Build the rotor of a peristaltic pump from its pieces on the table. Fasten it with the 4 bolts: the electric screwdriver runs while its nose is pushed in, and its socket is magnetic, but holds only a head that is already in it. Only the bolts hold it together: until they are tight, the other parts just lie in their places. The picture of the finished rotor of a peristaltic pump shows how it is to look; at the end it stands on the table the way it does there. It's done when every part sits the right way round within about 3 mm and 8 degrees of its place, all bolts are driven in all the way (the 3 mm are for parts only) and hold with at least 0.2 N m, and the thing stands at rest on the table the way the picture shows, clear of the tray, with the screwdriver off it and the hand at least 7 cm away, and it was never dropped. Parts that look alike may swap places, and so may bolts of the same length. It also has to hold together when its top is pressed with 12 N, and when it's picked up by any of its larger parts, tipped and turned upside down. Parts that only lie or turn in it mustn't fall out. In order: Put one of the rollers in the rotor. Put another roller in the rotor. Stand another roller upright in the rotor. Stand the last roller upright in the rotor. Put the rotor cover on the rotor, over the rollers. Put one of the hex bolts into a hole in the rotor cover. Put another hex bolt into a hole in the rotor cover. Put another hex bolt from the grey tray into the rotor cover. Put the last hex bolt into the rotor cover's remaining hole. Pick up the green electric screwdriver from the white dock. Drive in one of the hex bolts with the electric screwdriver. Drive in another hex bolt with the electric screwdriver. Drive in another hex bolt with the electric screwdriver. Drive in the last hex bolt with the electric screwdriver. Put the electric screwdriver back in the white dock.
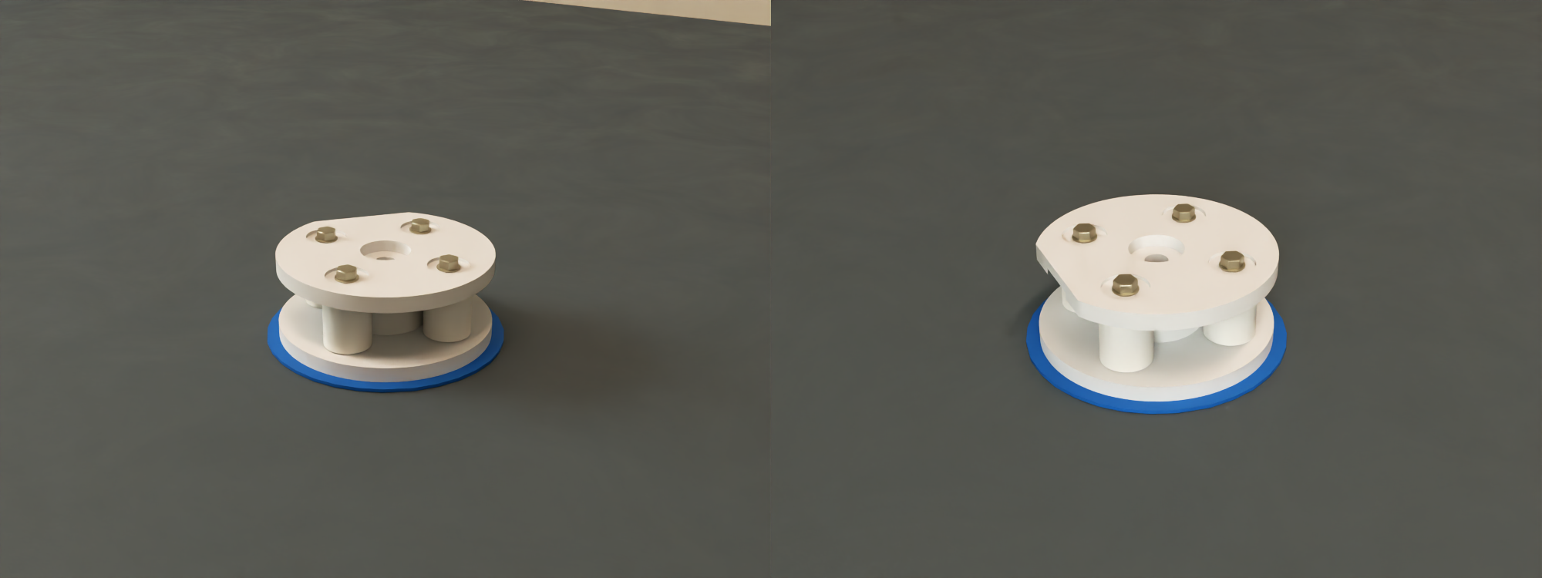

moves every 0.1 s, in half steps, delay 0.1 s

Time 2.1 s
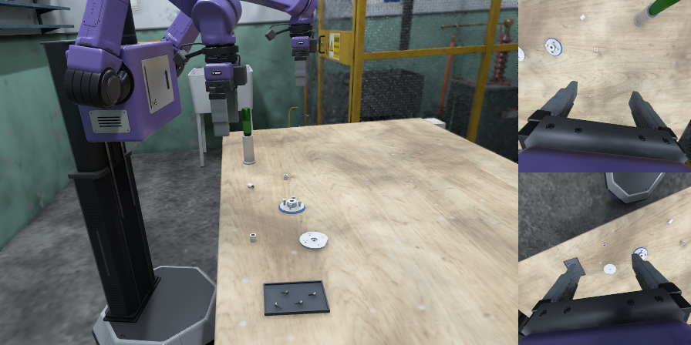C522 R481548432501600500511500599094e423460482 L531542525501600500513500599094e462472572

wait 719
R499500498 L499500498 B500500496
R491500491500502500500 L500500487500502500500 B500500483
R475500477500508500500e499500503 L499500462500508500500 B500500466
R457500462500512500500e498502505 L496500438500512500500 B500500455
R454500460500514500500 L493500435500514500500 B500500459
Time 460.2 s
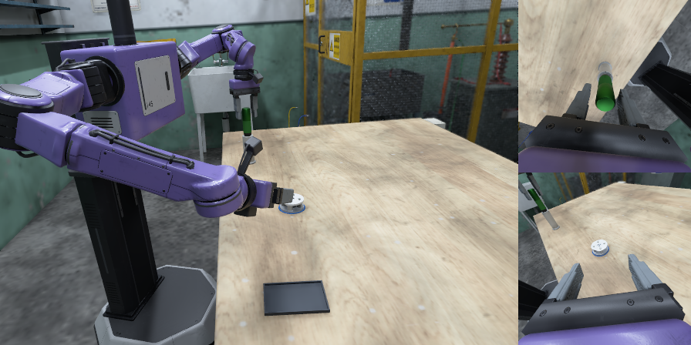C522 R502583425541543580589498455082e402528391 L486571560500600501408500461048e465508640

L499442498
L500464500
L500482500500500500504
hold
hold
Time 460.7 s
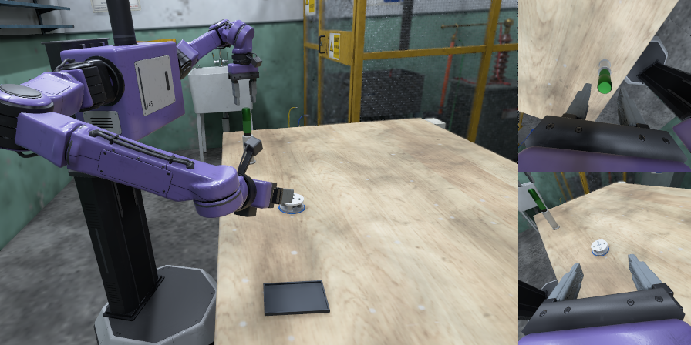C522 R502583425541543580589498455082e402528391 L486561560500600501408500461052e463505640

L500500500500500500497
hold
hold
hold
hold
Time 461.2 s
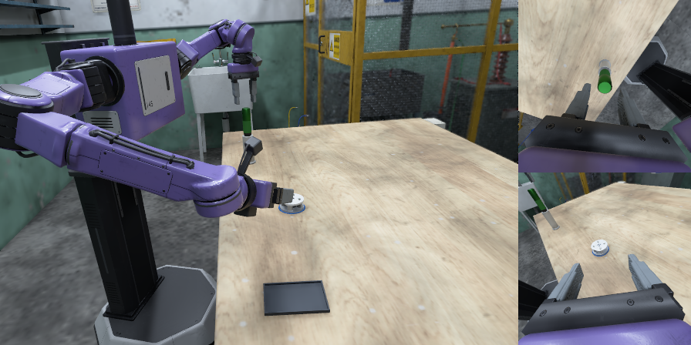C522 R502583425541543580589498455082e402528391 L486561559500600501408500461049e463505640

hold
hold
hold
hold
hold
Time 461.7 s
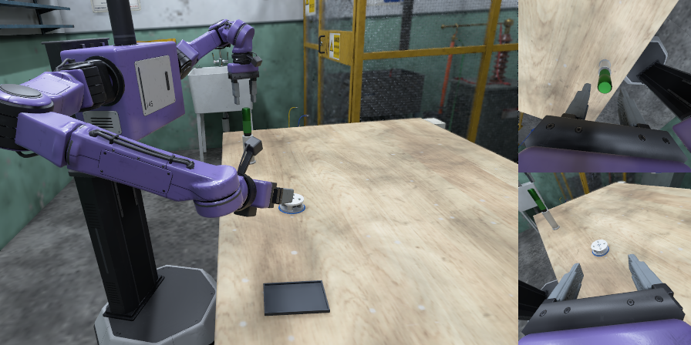C522 R502583425541543580589498455082e402528391 L486561559500600501408500461049e463505640

done
